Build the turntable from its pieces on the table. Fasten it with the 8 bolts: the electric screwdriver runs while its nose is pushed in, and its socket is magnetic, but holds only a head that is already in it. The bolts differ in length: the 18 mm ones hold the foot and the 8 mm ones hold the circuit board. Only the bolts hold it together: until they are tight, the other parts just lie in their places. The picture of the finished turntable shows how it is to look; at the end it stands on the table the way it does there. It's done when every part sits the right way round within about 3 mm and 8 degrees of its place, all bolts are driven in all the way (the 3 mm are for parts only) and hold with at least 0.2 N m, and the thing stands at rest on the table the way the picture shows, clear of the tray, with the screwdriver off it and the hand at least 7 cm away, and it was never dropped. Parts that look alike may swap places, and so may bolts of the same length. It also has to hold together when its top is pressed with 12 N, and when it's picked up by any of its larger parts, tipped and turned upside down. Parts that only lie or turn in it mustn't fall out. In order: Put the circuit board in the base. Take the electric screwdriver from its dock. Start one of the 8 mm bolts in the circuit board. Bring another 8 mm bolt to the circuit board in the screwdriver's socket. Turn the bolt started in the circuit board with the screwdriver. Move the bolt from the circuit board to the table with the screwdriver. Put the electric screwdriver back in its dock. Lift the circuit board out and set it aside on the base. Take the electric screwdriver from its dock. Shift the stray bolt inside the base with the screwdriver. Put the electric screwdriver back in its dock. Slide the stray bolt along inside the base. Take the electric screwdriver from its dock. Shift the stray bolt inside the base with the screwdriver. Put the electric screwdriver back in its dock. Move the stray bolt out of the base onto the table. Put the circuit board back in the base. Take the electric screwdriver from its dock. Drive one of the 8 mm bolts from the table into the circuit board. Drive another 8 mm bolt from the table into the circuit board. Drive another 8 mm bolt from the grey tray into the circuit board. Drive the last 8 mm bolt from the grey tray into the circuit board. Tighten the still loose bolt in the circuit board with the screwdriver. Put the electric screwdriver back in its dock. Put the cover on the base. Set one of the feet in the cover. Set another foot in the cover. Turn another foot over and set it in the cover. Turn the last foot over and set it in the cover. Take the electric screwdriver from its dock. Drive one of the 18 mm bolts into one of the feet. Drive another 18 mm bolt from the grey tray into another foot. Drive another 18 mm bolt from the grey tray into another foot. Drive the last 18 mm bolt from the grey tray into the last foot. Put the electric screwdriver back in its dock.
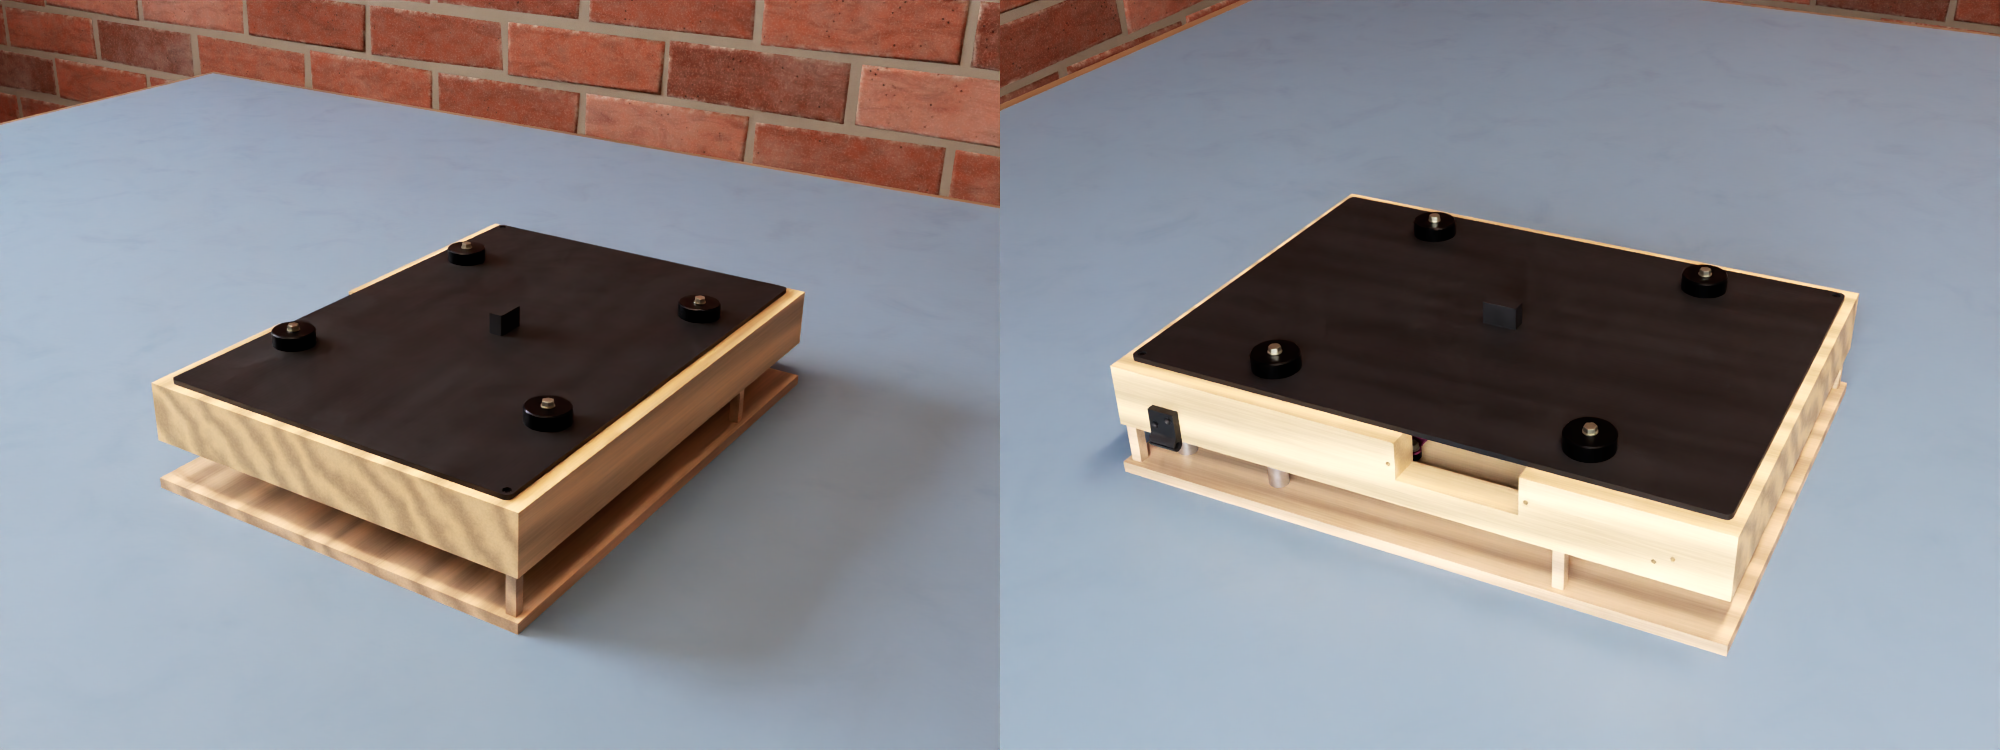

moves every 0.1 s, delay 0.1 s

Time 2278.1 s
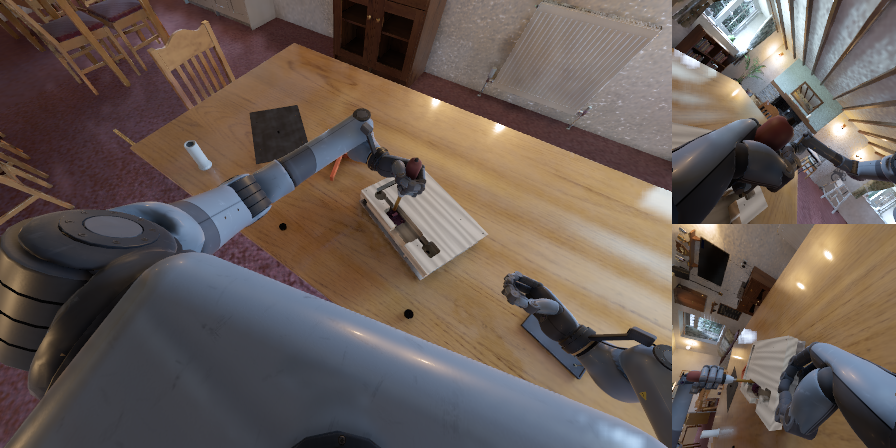C562 R595631281410500543538550578000t518539608i524550609m506544573r487541564e595580167 L546609326508501400400501492000t538441605i524463570m506464570r488468564e452597314 E521562

Li499493486m502492488r501490491
Li499493486m502492488r501490491
Li499493486m502492488r501490491
Li499493486m502492488r501490491
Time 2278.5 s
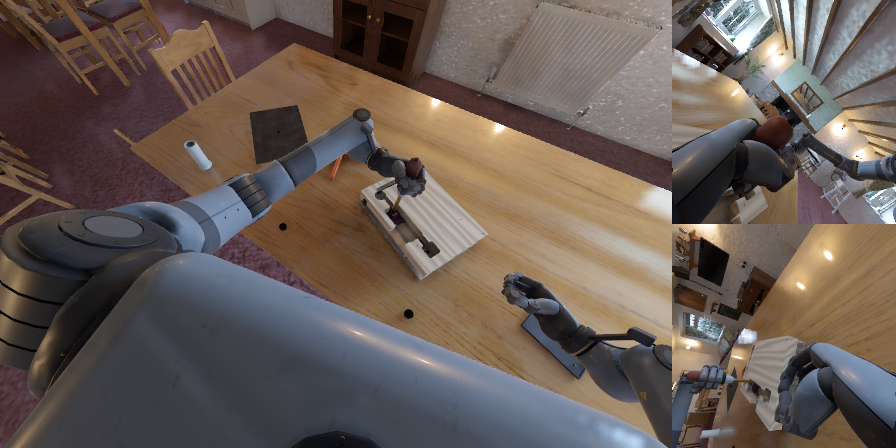C562 R595631281410500543538550578000t518539608i524550609m506544573r487541564e595580167 L546609326508501400400501492000t538441605i524463570m506464570r488468564e452597314 E521562

Li499493486m502492488r501490491
Li499493486m502492488r501490491
Li499493486m502492488r501490491
Li499493486m502492488r501490491
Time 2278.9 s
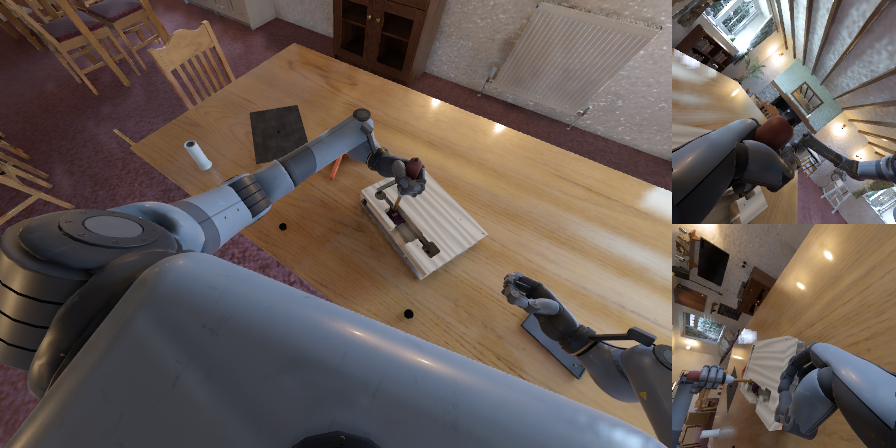C562 R595631281410500543538550578000t518539608i524550609m506544573r487541564e595580167 L546609326508501400400501492000t538441605i524463570m506464570r488468564e452597314 E521562

Li499493486m502492488r501490490
Li499493486m502492488r501490490
Li499493486m502492488r501490491
Li499493486m502492488r501490491
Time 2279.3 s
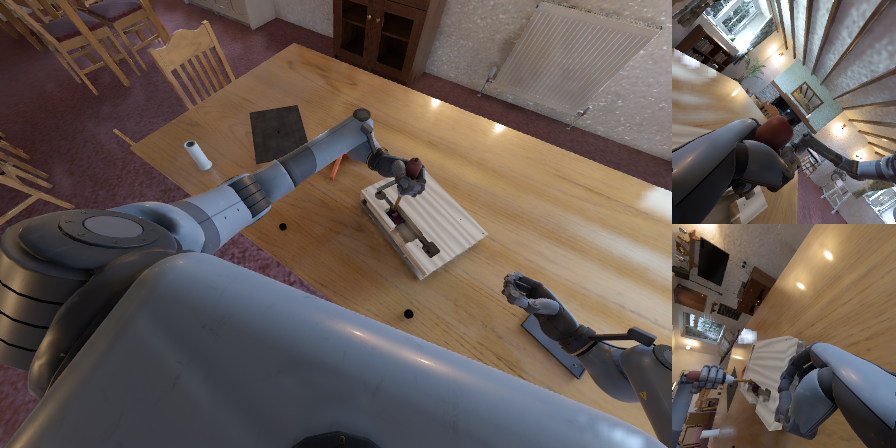C562 R595631281410500543538550578000t518539608i524550609m506544573r487541564e595580167 L546609326508501400400501492000t538441605i524463570m506464570r488468564e452597314 E521562

Li499493486m502492488r501490491
Li499493486m502492488r501490491
Li499493486m502492488r501490491
Li499493486m502492488r501490491
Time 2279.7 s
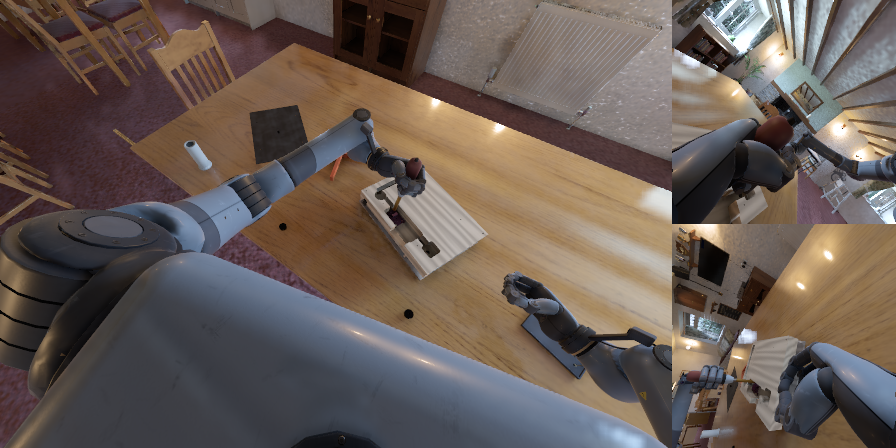C562 R595631281410500543538550578000t518539608i524550609m506544573r487541564e595580167 L546609326508501400400501492000t538441605i524463570m506464570r488468564e452597314 E521562

Li499493486m502492488r501490491
Li499493486m502492488r501490491
Li499493486m502492488r501490491
Li499493486m502492488r501490491
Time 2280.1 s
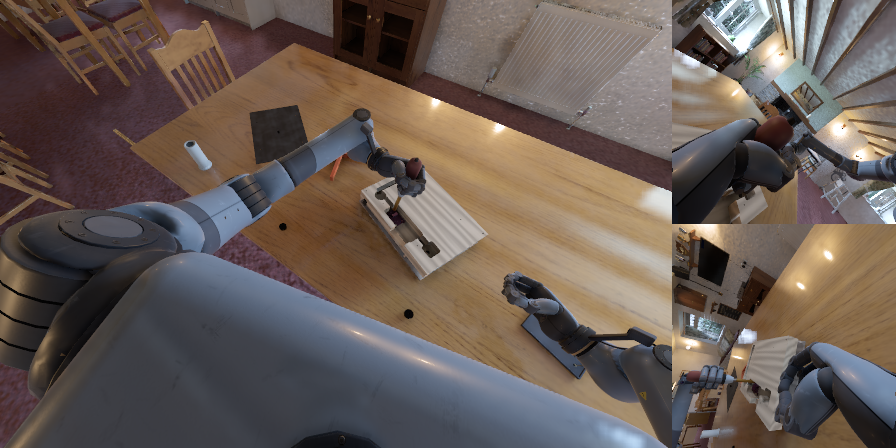C562 R595631281410500543538550578000t518539608i524550609m506544573r487541564e595580167 L546609326508501400400501492000t538441605i524463570m506464570r488468564e452597314 E521562

Li499493486m502492488r501490491
Li499493486m502492488r501490490
Li499493486m502492488r501490490
Li499493486m502492488r501490491
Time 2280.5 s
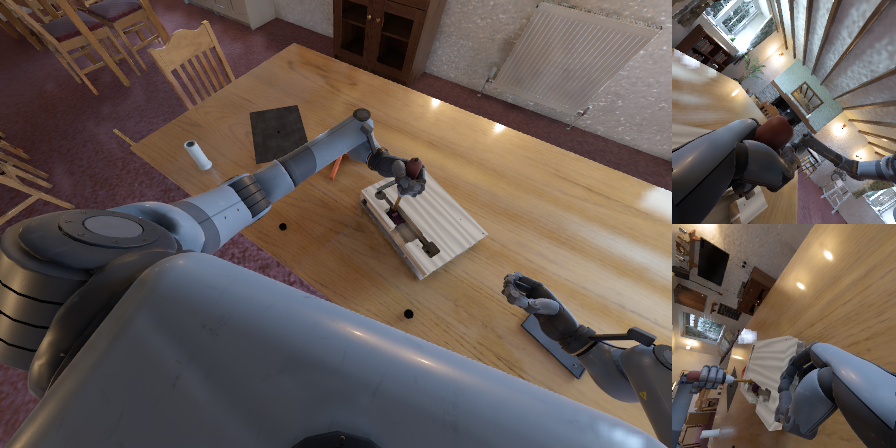C562 R595631281410500543538550578000t518539608i524550609m506544573r487541564e595580167 L546609326508501400400501492000t538441605i524463570m506464570r488468564e452597314 E521562

Li499493486m502492488r501490491
Li499493486m502492488r501490491
Li499493486m502492488r501490491
Li499493486m502492488r501490491
